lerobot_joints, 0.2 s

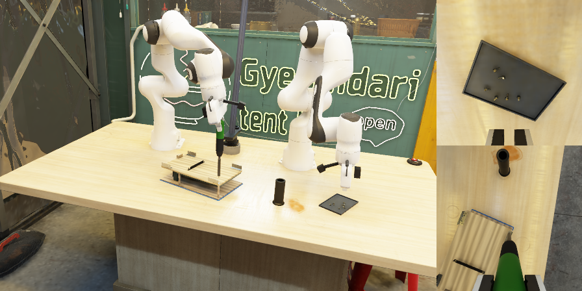R joints 21 16 22 105 6 52 -59, 527 90 304, -3 23 -97, 99 12 0, 30. L joints -26 8 -6 155 -10 14 -113, 412 570 86, 0 7 -100, -100 2 0, 10. Camera 1814 463 717, -90 -27 -34, -29 96 3
{"right_j1.pos": 21.3, "right_j2.pos": 16.0, "right_j3.pos": 22.2, "right_j4.pos": 105.4, "right_j5.pos": 6.4, "right_j6.pos": 52.2, "right_j7.pos": -58.5, "right_grip.pos": 38, "left_j1.pos": -25.5, "left_j2.pos": 8.5, "left_j3.pos": -5.7, "left_j4.pos": 155.1, "left_j5.pos": -10.0, "left_j6.pos": 14.3, "left_j7.pos": -112.7, "left_grip.pos": 12}

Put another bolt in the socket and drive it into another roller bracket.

{"right_j1.pos": 21.3, "right_j2.pos": 16.0, "right_j3.pos": 22.2, "right_j4.pos": 105.3, "right_j5.pos": 6.4, "right_j6.pos": 52.3, "right_j7.pos": -58.5, "right_grip.pos": 0, "left_j1.pos": -25.1, "left_j2.pos": 11.7, "left_j3.pos": -9.5, "left_j4.pos": 155.3, "left_j5.pos": -15.6, "left_j6.pos": 10.4, "left_j7.pos": -110.6, "left_grip.pos": 12}
